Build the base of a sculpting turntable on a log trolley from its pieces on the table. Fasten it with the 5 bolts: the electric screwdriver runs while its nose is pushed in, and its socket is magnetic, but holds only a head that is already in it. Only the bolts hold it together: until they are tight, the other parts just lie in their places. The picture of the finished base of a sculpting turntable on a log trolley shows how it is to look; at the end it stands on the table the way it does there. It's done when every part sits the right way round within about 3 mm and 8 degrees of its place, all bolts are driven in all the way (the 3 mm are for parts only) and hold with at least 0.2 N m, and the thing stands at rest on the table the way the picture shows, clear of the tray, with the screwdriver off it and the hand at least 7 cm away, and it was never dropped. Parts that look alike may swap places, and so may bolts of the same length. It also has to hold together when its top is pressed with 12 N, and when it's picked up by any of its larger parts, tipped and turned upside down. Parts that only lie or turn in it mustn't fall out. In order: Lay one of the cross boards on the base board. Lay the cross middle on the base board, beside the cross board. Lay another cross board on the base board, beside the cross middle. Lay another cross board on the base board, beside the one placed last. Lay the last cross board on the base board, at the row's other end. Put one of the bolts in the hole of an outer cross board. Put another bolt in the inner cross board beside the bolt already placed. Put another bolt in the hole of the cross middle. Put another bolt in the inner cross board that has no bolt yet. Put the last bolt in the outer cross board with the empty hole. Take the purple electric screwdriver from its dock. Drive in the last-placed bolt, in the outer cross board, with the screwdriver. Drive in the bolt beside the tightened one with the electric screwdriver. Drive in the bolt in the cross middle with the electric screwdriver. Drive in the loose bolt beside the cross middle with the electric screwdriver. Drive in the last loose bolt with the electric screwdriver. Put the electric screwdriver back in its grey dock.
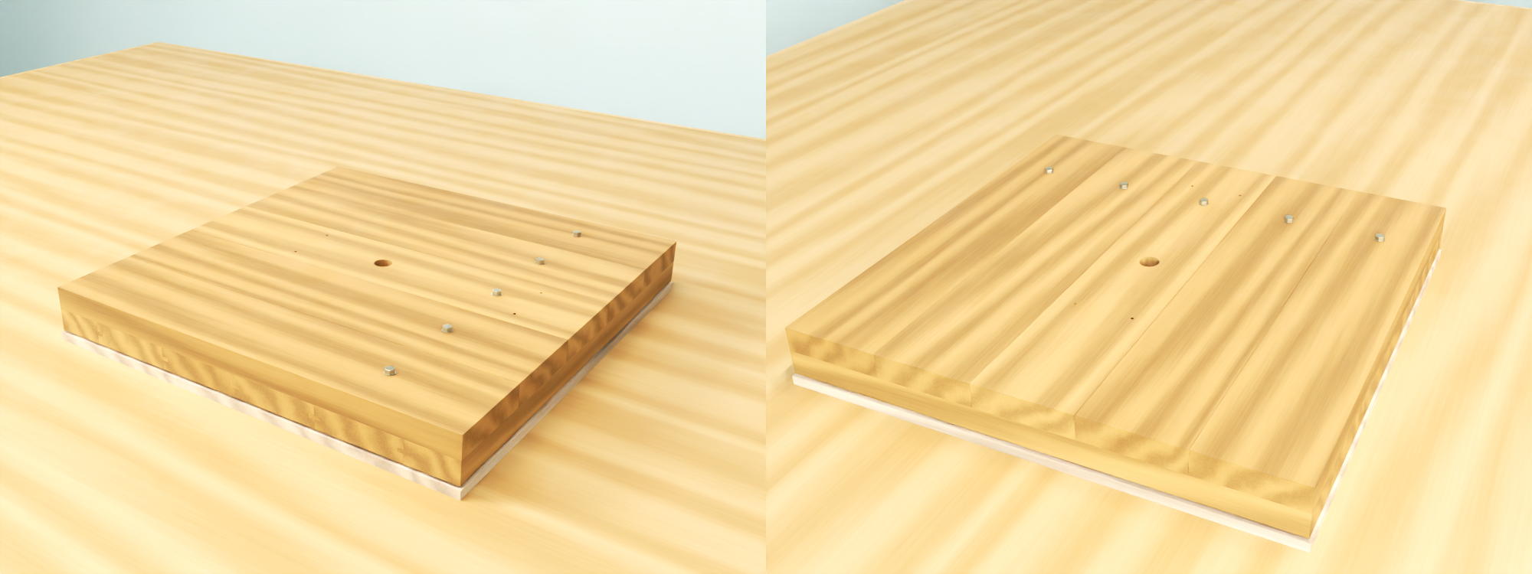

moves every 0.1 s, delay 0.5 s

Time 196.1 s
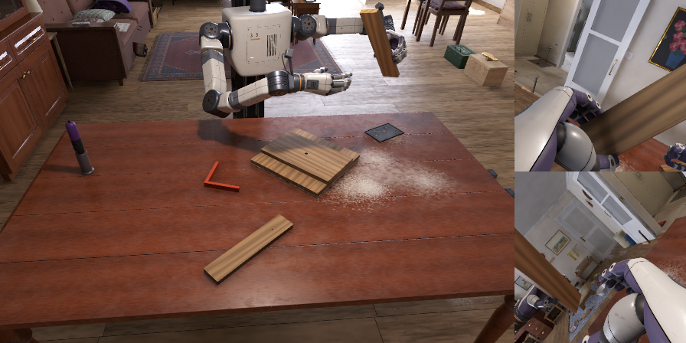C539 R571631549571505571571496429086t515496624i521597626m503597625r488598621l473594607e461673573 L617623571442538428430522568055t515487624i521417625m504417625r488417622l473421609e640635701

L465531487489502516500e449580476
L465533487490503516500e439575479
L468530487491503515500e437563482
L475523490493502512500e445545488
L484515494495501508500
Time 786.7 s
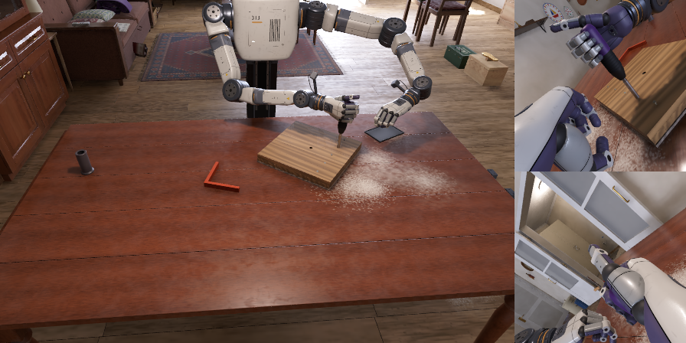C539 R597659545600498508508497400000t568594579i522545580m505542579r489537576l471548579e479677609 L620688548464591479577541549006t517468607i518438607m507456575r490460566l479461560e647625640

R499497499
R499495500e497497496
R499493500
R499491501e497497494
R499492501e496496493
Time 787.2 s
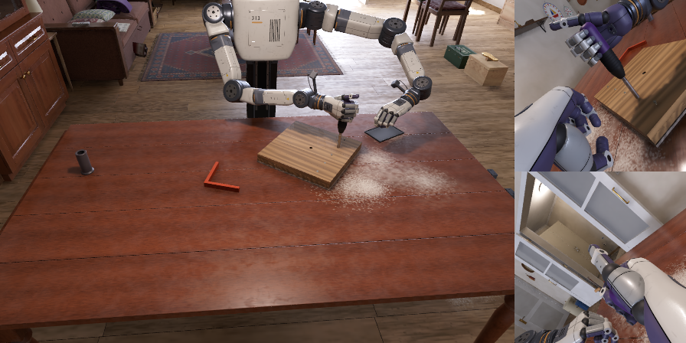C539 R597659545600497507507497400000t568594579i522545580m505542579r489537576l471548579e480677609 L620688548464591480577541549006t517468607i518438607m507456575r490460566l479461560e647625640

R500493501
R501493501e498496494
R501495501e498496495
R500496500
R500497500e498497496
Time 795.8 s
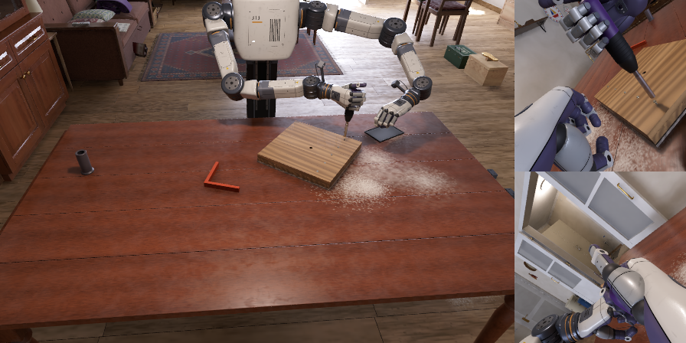C539 R606654557600497507507498400000t567595579i522545580m505542579r489536576l471548579e477667598 L620688548464591480577541549006t517468607i518438607m507456575r490460566l479461560e647625640

R500506498501501500500
hold
hold
R498506498
hold
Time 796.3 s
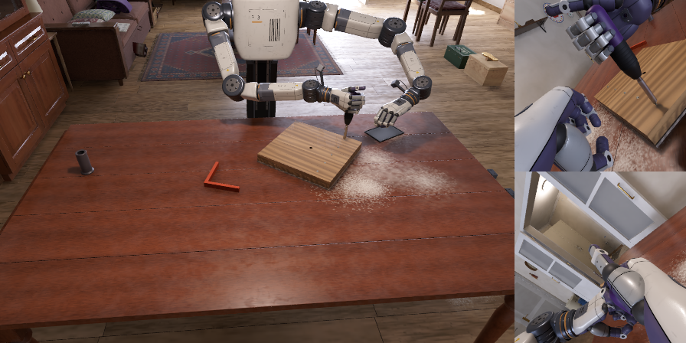C539 R606657558600497508507497400000t567594579i522545580m505542579r489536576l471548579e478670601 L620687548464591479577541549006t517468607i518438607m507456575r490460566l479461560e647625640

hold
hold
hold
R499506499
hold
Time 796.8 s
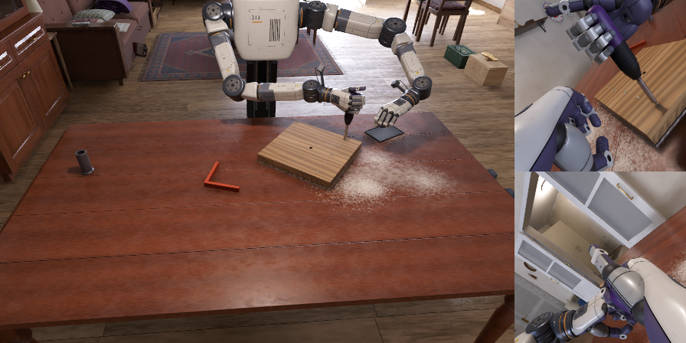C539 R606657558600497507507497400000t567594579i522545580m505542579r489536576l471548579e479670601 L620688548464591479577541549006t517468607i518438607m507456575r490460566l479461560e647625640

hold
hold
hold
R499506498
hold
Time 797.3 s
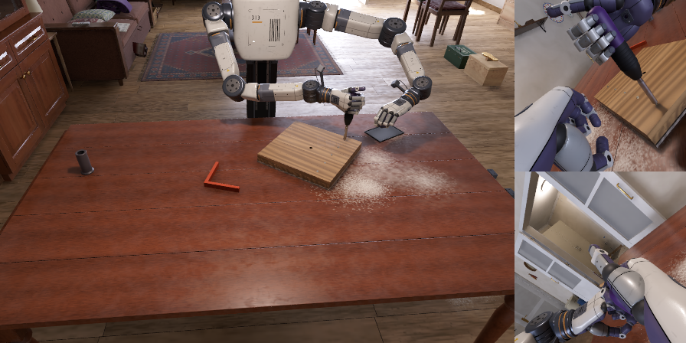C539 R606658558600497507507497400000t567594579i522545580m505542579r489536576l471548579e479670602 L620688548464591479577541549006t517468607i518438607m507456575r490460566l479461560e647625640

R499506499
hold
hold
R499506499
hold
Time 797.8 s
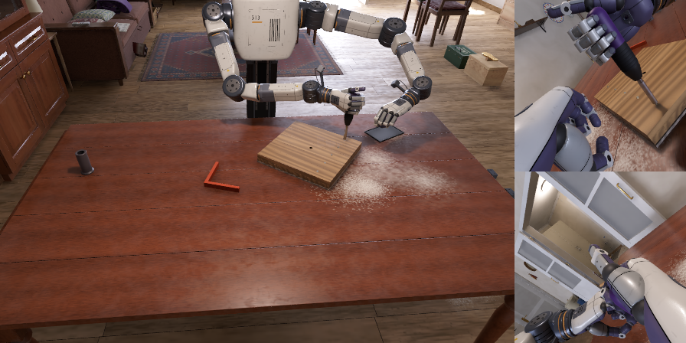C539 R606658558600497507507497400000t567594579i522545580m505542579r489536576l471548579e479671602 L620688548464591479577541549006t517468607i518438607m507456575r490460566l479461560e647625640

hold
R499506498
hold
hold
R499506499
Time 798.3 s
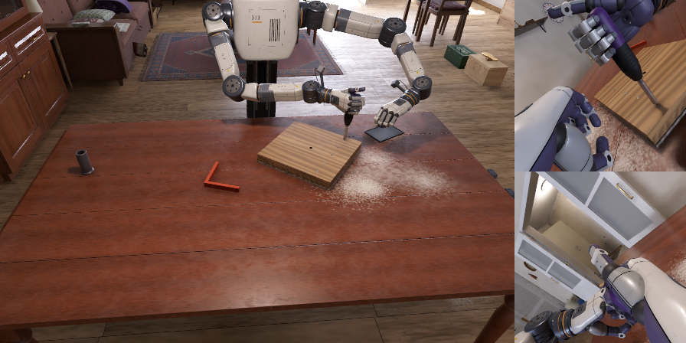C539 R606658558600497507507497400000t567594579i522545580m505542579r489536576l471548579e479671602 L620688548464591479577541549006t517468607i518438607m507456575r490460566l479461560e647625640

hold
hold
hold
hold
R499506499
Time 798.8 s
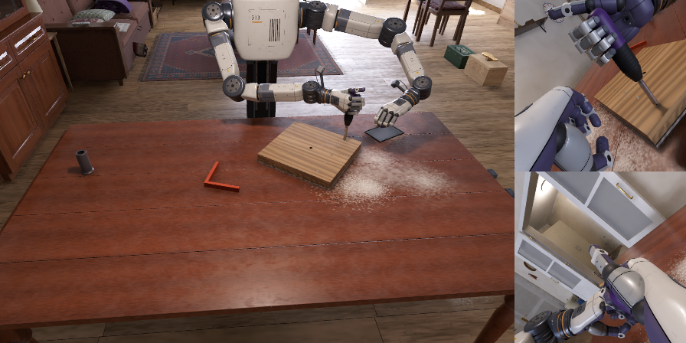C539 R606658558600497507507497400000t567594579i522545580m505542579r489536576l471548579e479671602 L620688548464591479577541549006t517468607i518438607m507456575r490460566l479461560e647625640

hold
hold
hold
R499506498
hold
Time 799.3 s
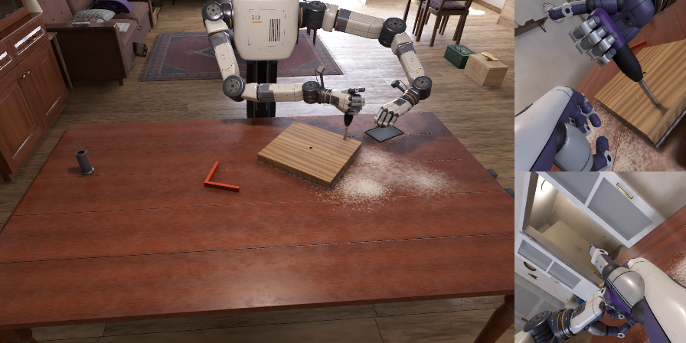C539 R606658558600497507507497400000t567594579i522545580m505542579r489536576l471548579e479671602 L620688548464591479577541549006t517468607i518438607m507456575r490460566l479461560e647625640

hold
hold
hold
R499506499
hold
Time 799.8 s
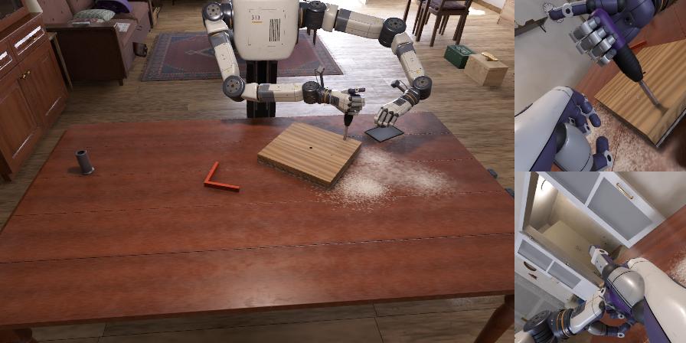C539 R606659558600497507507497400000t567594579i522545580m505542579r489536576l471548579e479671602 L620688548464591479577541549006t517468607i518438607m507456575r490460566l479461560e647625640

hold
hold
hold
hold
hold
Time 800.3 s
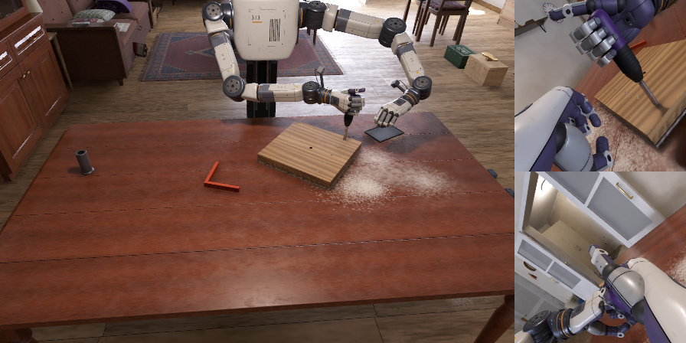C539 R606659558600497507507497400000t567594579i522545580m505542579r489536576l471548579e479671602 L620688548464591479577541549006t517468607i518438607m507456575r490460566l479461560e647625640

R499506499
hold
hold
hold
hold
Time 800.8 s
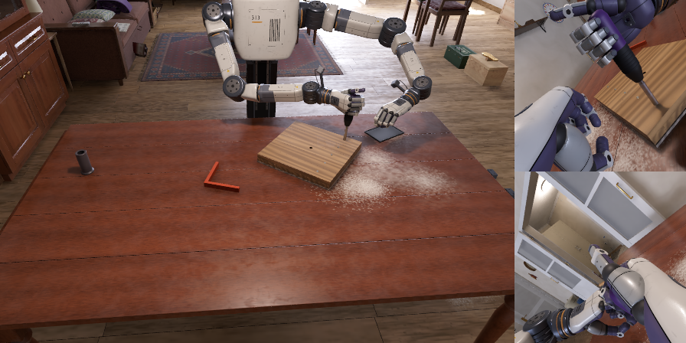C539 R606659558600497507507497400000t567594579i522545580m505542579r489536576l471548579e479671603 L620688548464591479577541549006t517468607i518438607m507456575r490460566l479461560e647625640

R499506498
hold
hold
hold
hold
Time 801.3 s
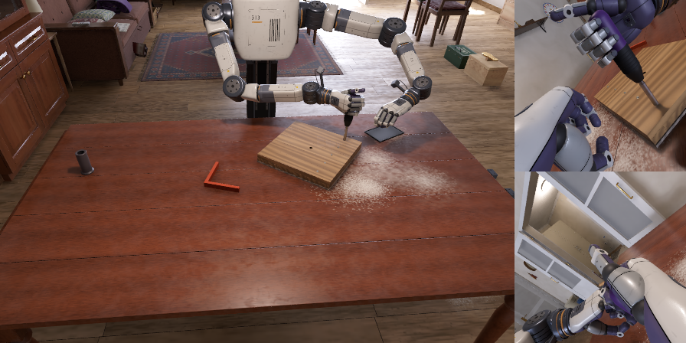C539 R606659558600497507507497400000t567594579i522545580m505542579r489536576l471548579e479671603 L620688548464591479577541549006t517468607i518438607m507456575r490460566l479461560e647625640

hold
hold
hold
hold
hold
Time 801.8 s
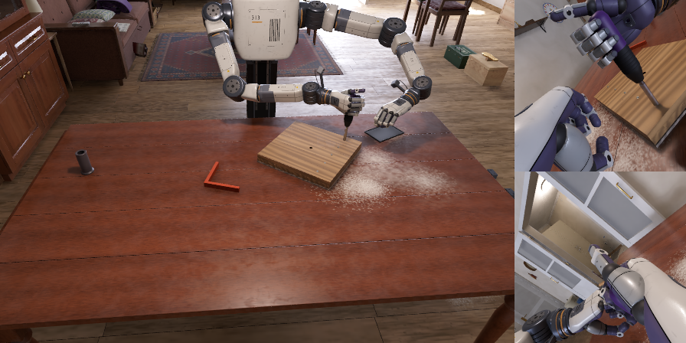C539 R606659558600497507507497400000t567594579i522545580m505542579r489536576l471548579e479671603 L620688548464591479577541549006t517468607i518438607m507456575r490460566l479461560e647625640

hold
hold
Ri500500496m500500495r500501495l500499499
Re508519524
hold
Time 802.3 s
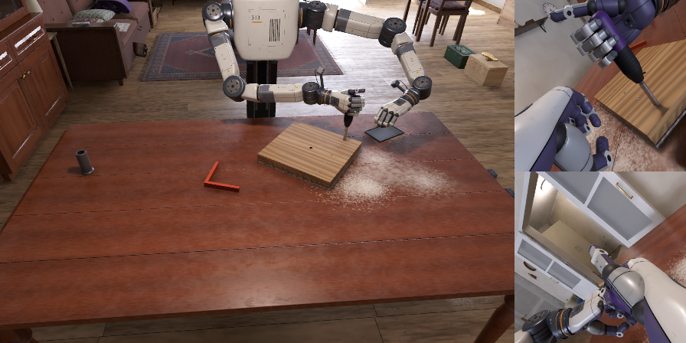C539 R606659558600497507507497400000t567594579i522545580m505542579r489536576l471548579e479672603 L620688548464591479577541549006t517468607i518438607m507456575r490460566l479461560e647625640

hold
hold
hold
R499505499e499502502
R500503499e498500499
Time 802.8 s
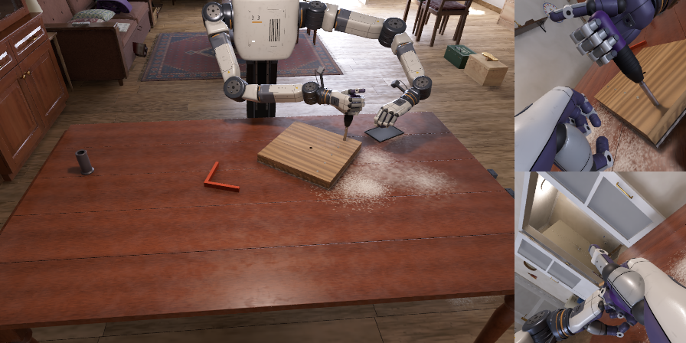C539 R606659558600497507507497400000t567594579i521544580m505541579r489536575l471547579e480673605 L620688548464591480577541549006t517468607i518438607m507456575r490460566l479461560e647625640

R499501499e497498496
R499499499e496496495
R499498499e496495494
R499497499e496495493
R499495500e496494491
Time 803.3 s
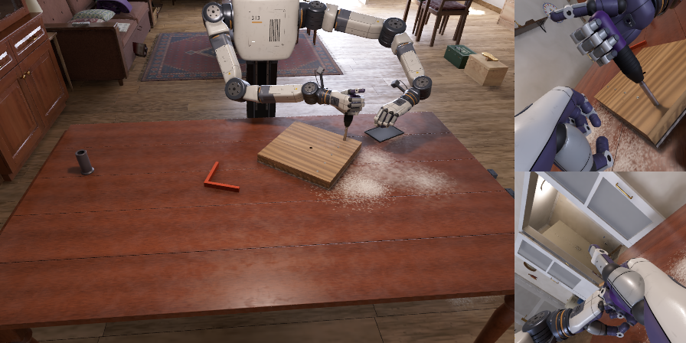C539 R606659557600497507507497400000t567594579i521544580m505541579r489536575l471547579e481675608 L620688548464591479577541549006t517468607i518438607m507456575r490460566l479461560e647625640

R499493500e496492490
R500491501e496489488
R500492502e496488487
R501492501l500499498e497489488
R501493500e497489489
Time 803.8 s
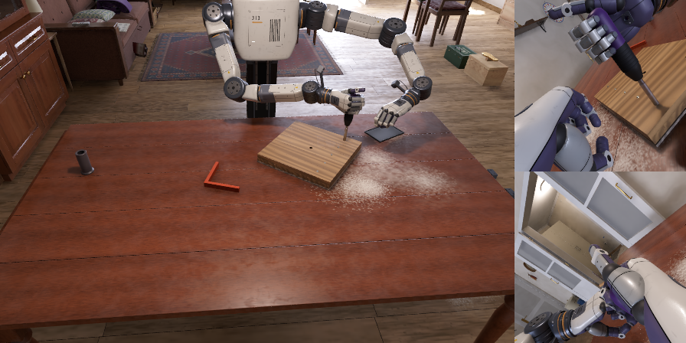C539 R605658557600496507506498400000t567595579i521544580m505541579r489536575l471547579e480673605 L620688548464591480577541549006t517468607i518438607m507456575r490460566l479461560e647625640

R500494500e498491491
R500496501
hold
R500498500
Re499497497
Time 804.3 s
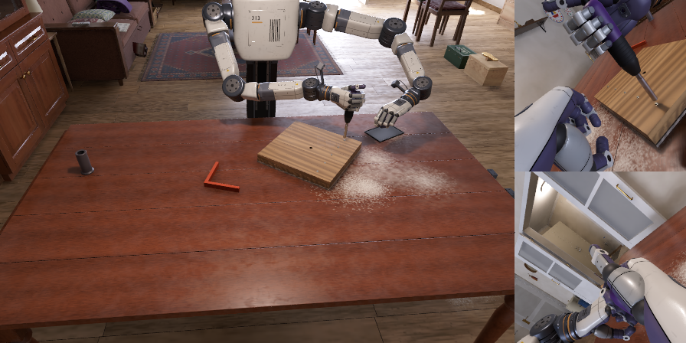C539 R606655557600496507506498400000t567595579i521544580m505541579r489536575l471547578e478670601 L620688548464591480577541549006t517468607i518438607m507456575r490460566l479461560e647625640

hold
hold
hold
hold
hold
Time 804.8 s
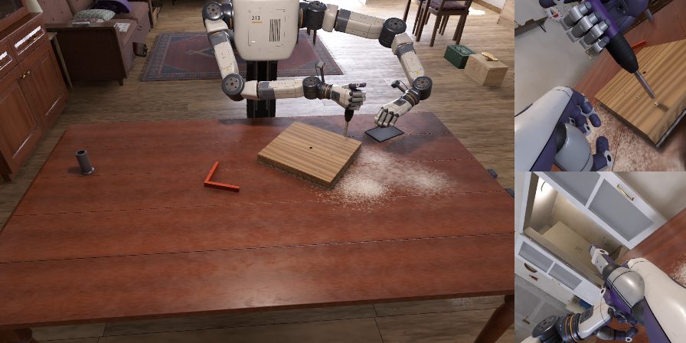C539 R606653557600496507506498400000t567595579i521544580m505541579r489536575l471547578e478668599 L620688548464591480577541549006t517468607i518438607m507456575r490460566l479461560e647625640

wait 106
R499499500
R494499499
R486498497500502501500e487500495
R471497494500504501500e474499491
R458495492499506500500e463502492
R449494491499508500500e459512502
R447495491500508500500e462522513
R446494490500508501500
R445493489500508501500
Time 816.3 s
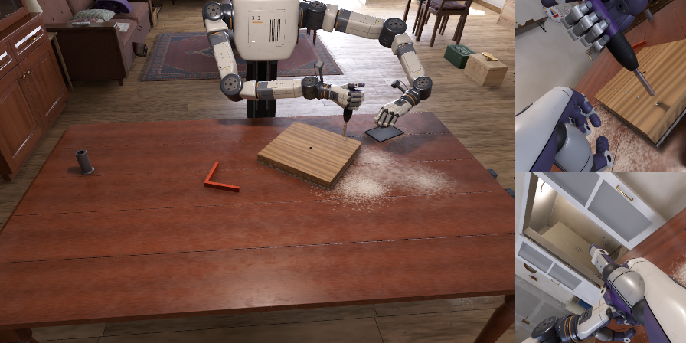C539 R603653557600496506506498400000t567595579i521544580m505541579r489536575l471547578e476668598 L620688548464591480577541549006t517468607i518438607m507456575r490460566l479461560e647625640

R444493489500508500500
R443494490500508500500
R445494491499508500500e467515523
R447494491499509501500
R447495490500509501500
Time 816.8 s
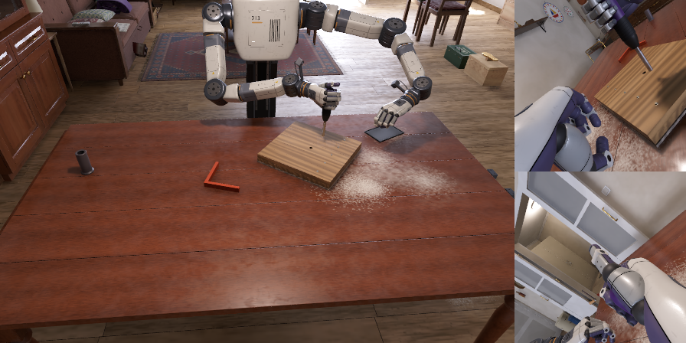C539 R580651552600496493493497400000t567595579i521544580m505541579r489536575l471547578e457675600 L620688548464591480577541549006t517468607i518438607m507456575r490460566l479461560e647625640

R446493488500508500500e463499513
R446493487500508500500e462495511
R446493487500508500500e463493511
R446492489500509500500e463491512
R446493491500509500500
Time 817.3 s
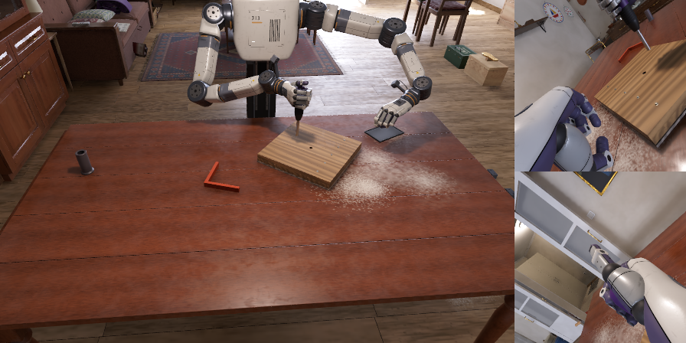C539 R553648547598496479479497402000t567595579i521544580m505541579r489536575l471547578e439680608 L620688548464591480577541549006t517468607i518438607m507456575r490460566l479461560e647625640

R445492492500508501500
R443493492500508501500e468495523
R444493490500509501500e471494522
R445495489500509500500e471491520
R446493488500509500500
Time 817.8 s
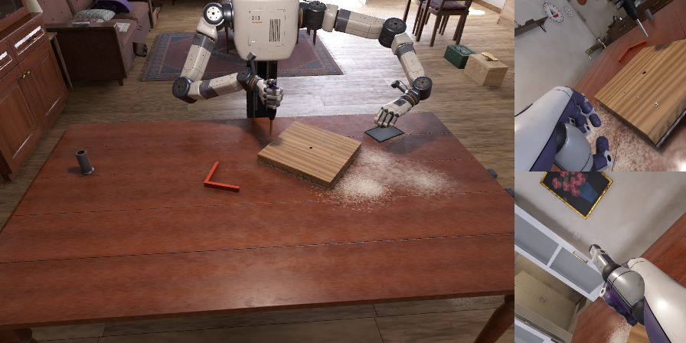C539 R526645541594496466465497406000t567595579i521544580m505541579r489536575l471547578e421678615 L620688548464591480577541549006t517468607i518438607m507456575r490460566l479461560e647625640

R446494488500508500500e477492521
R445494488500508501500
R443495488500509501500e482495523
R443494489500509501500
R444494490500509500500
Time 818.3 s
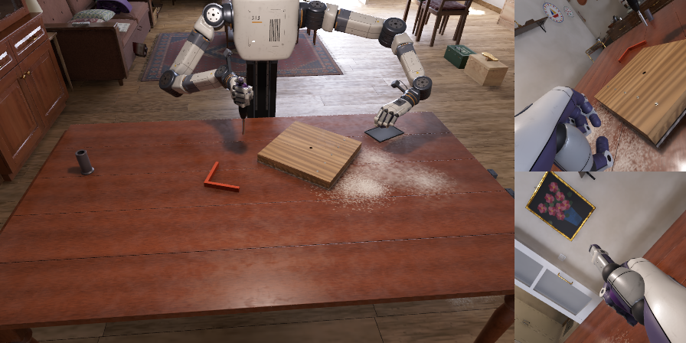C539 R498642536588496452452497412000t567595579i521544580m505541579r489535575l471547578e406674625 L620688548464591480577541549006t517468607i518438607m507456575r490460566l479461560e647625640

R445493490500509500500
R445494490500509500500e488492517
R445493490500509501500
R445494489500509501500
R446493489500509501500e486485510
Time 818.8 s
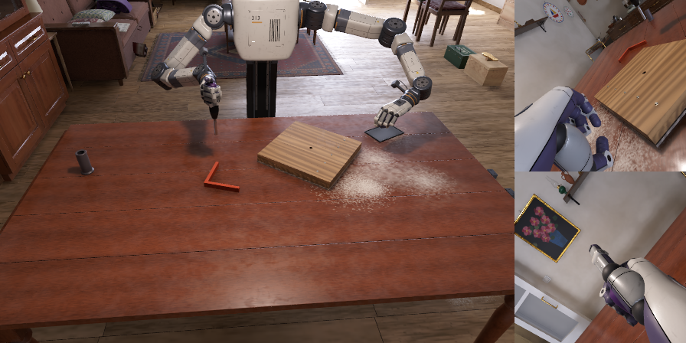C539 R471640530580496440440497420000t567595579i521544580m505541579r489535575l471547578e396670636 L620688548464591480577541549006t517468607i518438607m507456575r490460566l479461560e647625640

R447494489500509500500
R446494490501509500500e492492508
R444495491501509500500
R444495490501509501500
R445494489500509501500e491487502
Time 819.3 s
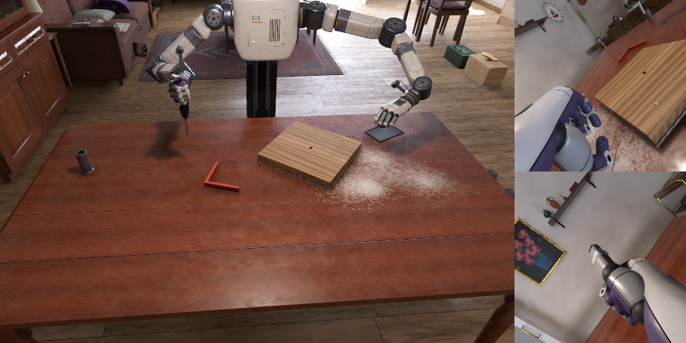C539 R443637525571496429429496429000t567595579i521544580m505541579r489535575l471547578e389666644 L620688548464591480577541549006t517468607i518438607m507456575r490460566l479461560e647625640

R446495488500509500500
R446496488500509500500
R446496488501509500500e493488496
R445496489501509501500
R445496489500509501500
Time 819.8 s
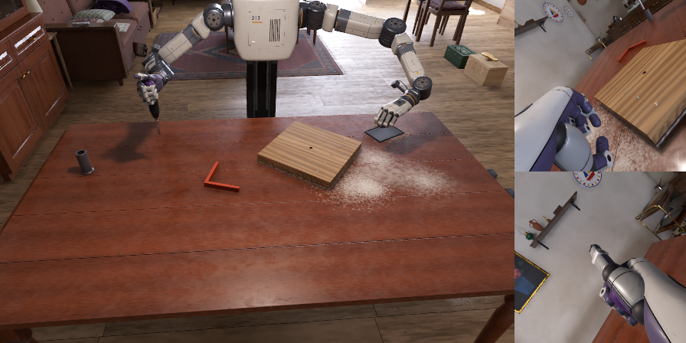C539 R416634519560496420420496440000t566595579i521544580m505541579r489535575l471547578e385661648 L620688548464591480577541549006t517468607i518438607m507456575r490460566l479461560e647625640

R445497490500509500500e495488492
R446498489501509500500
R447500489501509500500
R447502489501509501500
R448504489500509500500
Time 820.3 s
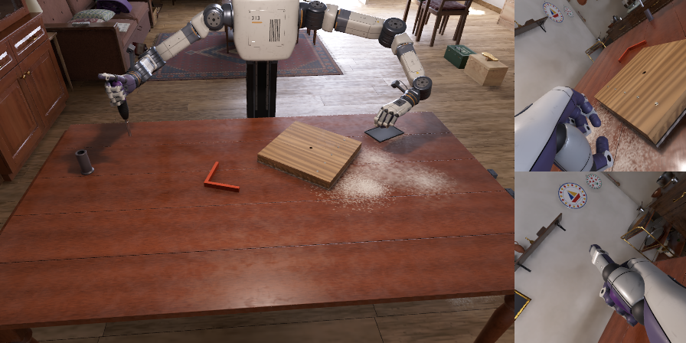C539 R388633513548496412412496452000t566595579i521544580m505541579r489535575l471547578e382656646 L620688548464591480577541549006t517468607i518438607m507456575r490460566l479461560e647625640

R451506490500508500500r500501495
R456510491501507500500
R468514493501506501500
R481516495501504500500
R493515497
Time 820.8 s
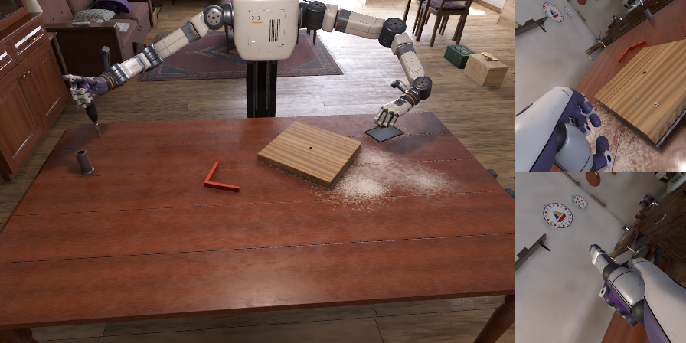C539 R361633508535496406406496465000t566595579i521544580m505541579r489535575l471547578e381652641 L620688548464591480577541549006t517468607i518438607m507456575r490460566l479461560e647625640

R499511499501501500500
R501506501
hold
hold
hold
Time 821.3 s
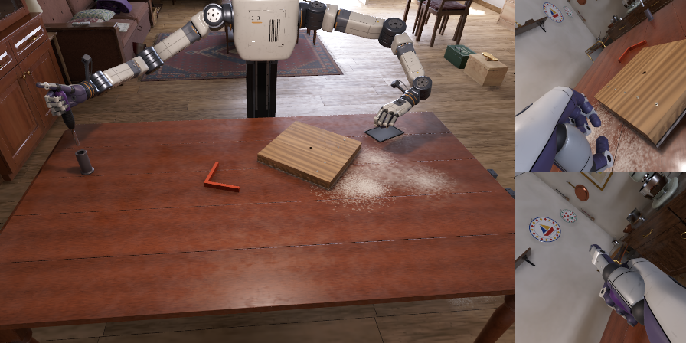C539 R342638504525495403403496475000t566595579i521544580m505541579r489535575l471547578e384652632 L620688548464591480577541549006t517468607i518438607m507456575r490460566l479461560e647625640

R501499500501500500500
hold
hold
R500498501501500500500
hold
R500499500
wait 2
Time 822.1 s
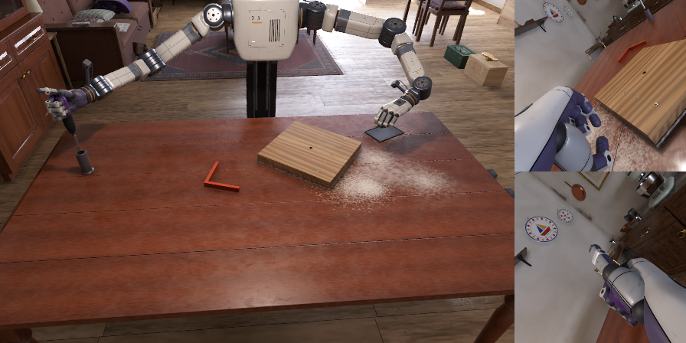C539 R341642503524496403403496476000t566595579i521544580m505541579r489535575l471547578e385654631 L620688548464591480577541549006t517468607i518438607m507456575r490460566l479461560e647625640

hold
hold
hold
hold
hold
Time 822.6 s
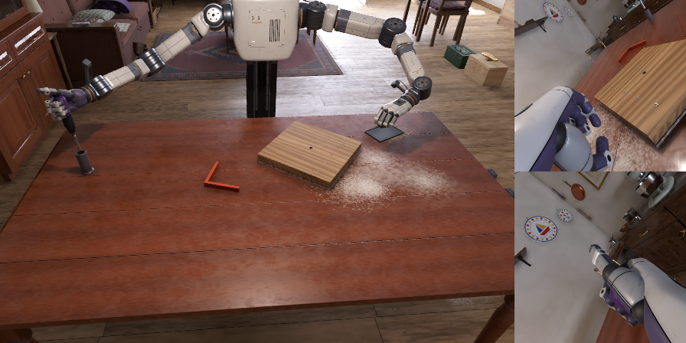C539 R341642503524496403403497476000t566595579i521544580m505541579r489535575l471547578e385653631 L620688548464591480577541549006t517468607i518438607m507456575r490460566l479461560e647625640

R500501501
R500504501
R500511501
R500517501
R500524500
R499527500
R499528500
R500525500
R501518500
R500510500
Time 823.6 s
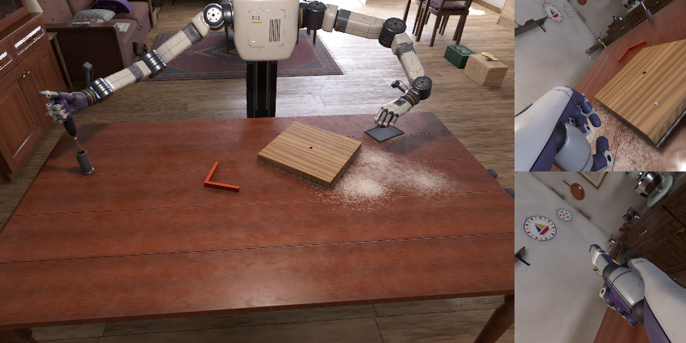C539 R341646504524496403403497476000t566595579i521544580m505541579r489535575l471547578e386656631 L620688548464591480577541549006t517468607i518438607m507456575r490460566l479461560e647625640

R500504501
hold
hold
hold
R501499500501500500500
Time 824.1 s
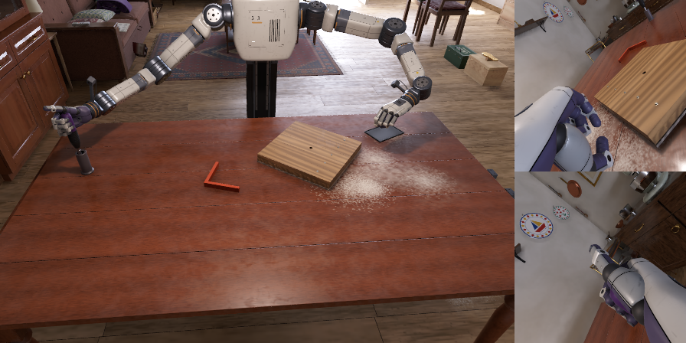C539 R341658503524496403403497476000t566595579i521544580m505541579r489535575l471547578e392661628 L620688548464591480577541549006t517468607i518438607m507456575r490460566l479461560e647625640

hold
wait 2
R500499500
R500501500
R500504501
R500505501
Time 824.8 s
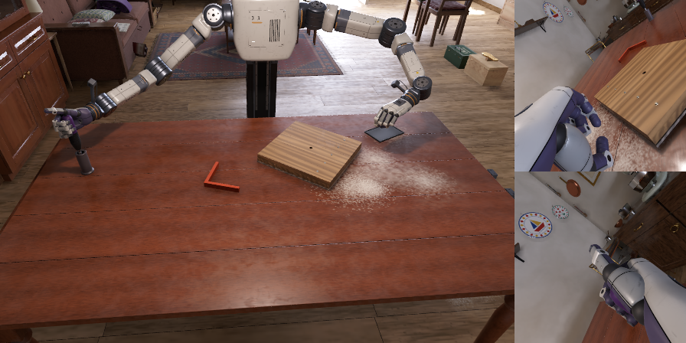C539 R341660504524496403403497476000t566595579i521544580m505541579r489535575l471547578e392662628 L620688548464591480577541549006t517468607i518438607m507456575r490460566l479461560e647625640

R501505501
R501505500
R501506500
R501505500
R500505500
R500505500
R500505500
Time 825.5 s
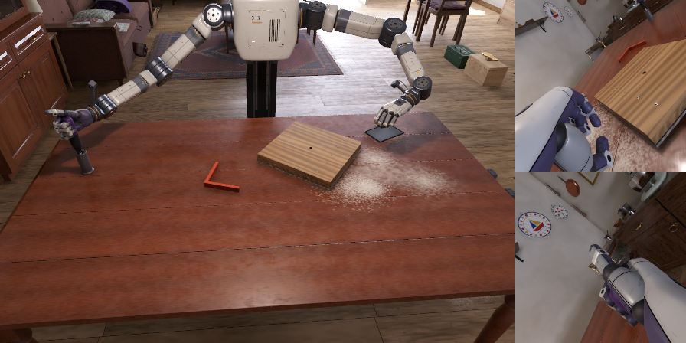C539 R341662504524496403403497476000t566595579i521544580m505541579r489535575l471547578e393663627 L620688548464591480577541549006t517468607i518438607m507456575r490460566l479461560e647625640

R501505500
R501505500
hold
Rl500499499
Rm500500495
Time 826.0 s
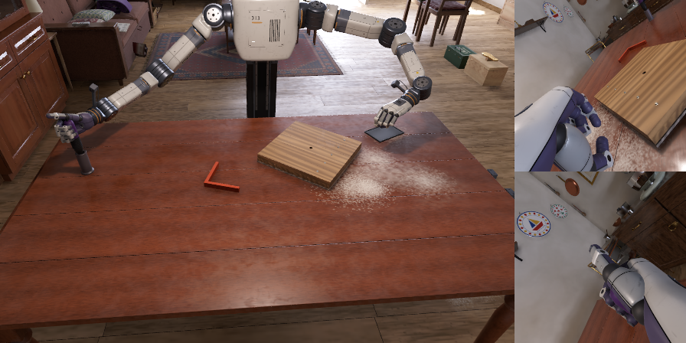C539 R341665504524496403403497476000t566595579i521544580m505541578r489535575l471547578e394664626 L620688548464591480577541549006t517468607i518438607m507456575r490460566l479461560e647625640

hold
hold
Rr500501495
hold
hold
R500500500499500500500i500500497m500501496r500501497
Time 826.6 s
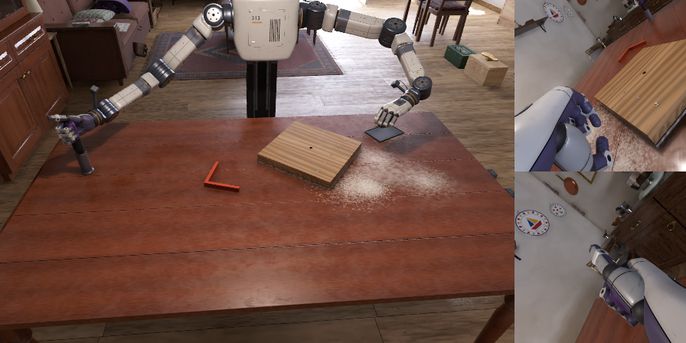C539 R341667504524497403403497476000t566595579i521544580m505541578r489535574l471546578e395664626 L620688548464591480577541549006t517468607i518438607m507456575r490460566l479461560e647625640

Ri500504506m500506508r500507509l500503503
Ri501522519m500524523r499526525l499514509
Ri502530522m500536529r498538528l497520512
Ri501528516m500530520
Rr499516506l498509504
Ri500508502m500510503r499509502l499504501
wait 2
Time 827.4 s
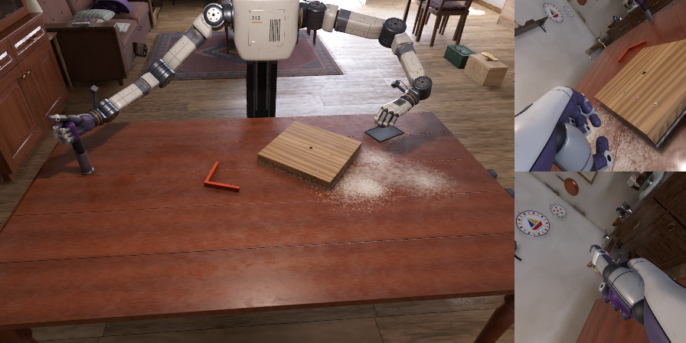C539 R341666504524497403403497476000t565595580i522557594m505556596r488551594l471555585e395664626 L620688548464591479577541549006t517468607i518438607m507456575r490460566l479461560e647625640

Rt499500500
R499501500
R498501502
R495501505
R490500509
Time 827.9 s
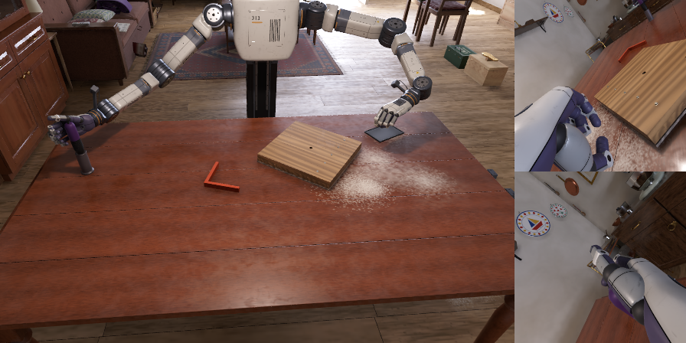C539 R341666504524497403403497476000t565595580i523580605m505583611r487578606l468569591e395664626 L620688548464591479577541549006t517468607i518438607m507456575r490460566l479461560e647625640

R486500513
R483499519
R482498525e490499520
R482496533
R482495538
R483494539
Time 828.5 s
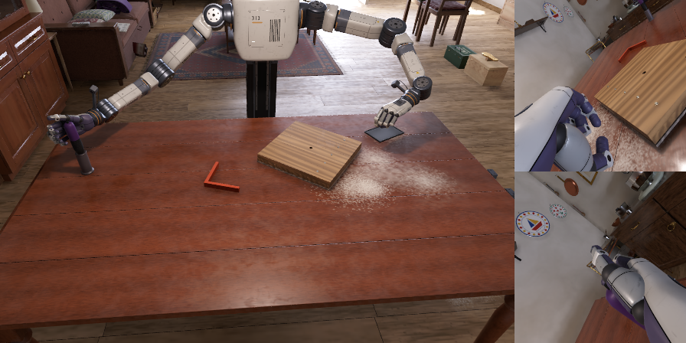C539 R339667506524497403403497476000t564595580i523580605m505584611r487579606l468569591e394664627 L620688548464591480577541549006t517468607i518438607m507456575r490460566l479461560e647625640

R484494536
R489496527
R494498518
hold
R499500503
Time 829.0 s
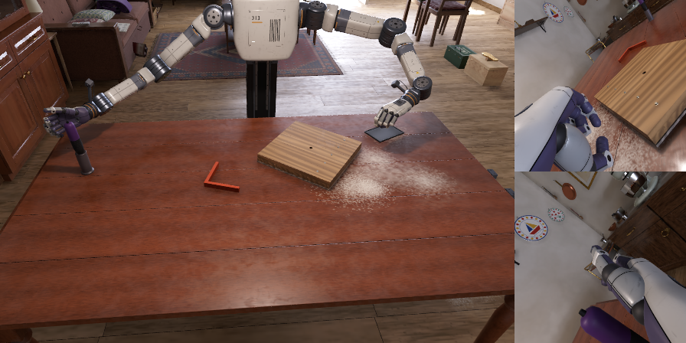C539 R331666519524497403403497476000t564595580i523580605m505584611r487579606l468569591e388663639 L620688548464591480577541549006t517468607i518438607m507456575r490460566l479461560e647625640

hold
hold
hold
hold
hold
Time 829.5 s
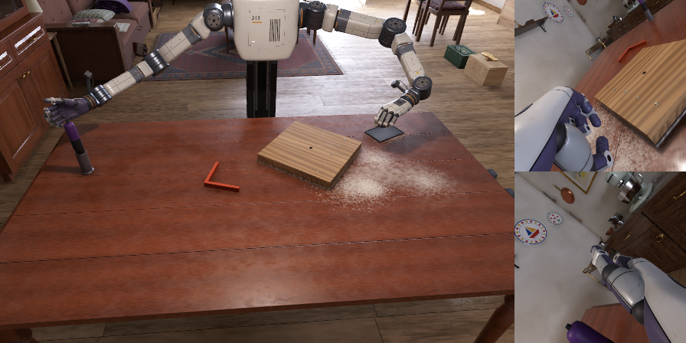C539 R326664531524496403403497476000t564595580i523580605m505584611r487579606l468569591e384661650 L620688548464591479577541549006t517468607i518438607m507456575r490460566l479461560e647625640

hold
hold
hold
hold
hold
